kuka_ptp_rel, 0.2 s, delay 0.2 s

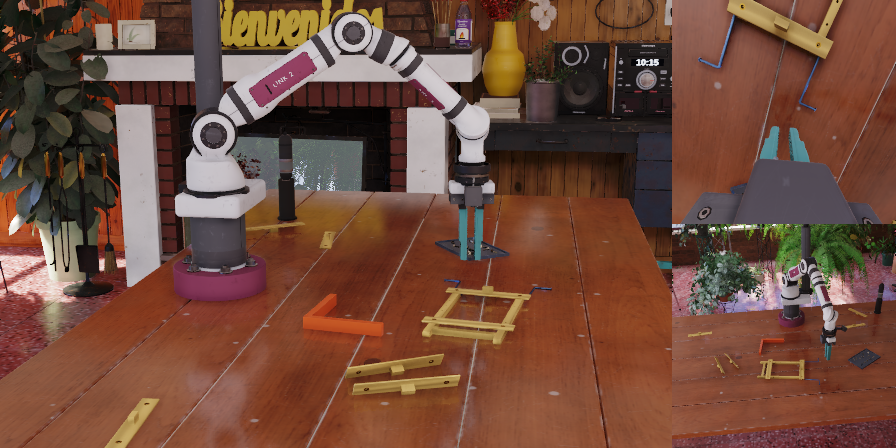R joints -18 50 84 -16 54 85, 449 144 46, 0 -1 -100, -99 -17 0, 14. Camera 556 -1611 514, -20 95 -23, 98 20 -1

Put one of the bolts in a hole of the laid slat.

PTP_REL {A1 -4.93, A2 1.58, A3 -3.09, A4 -0.01, A5 1.84, A6 -2.73}
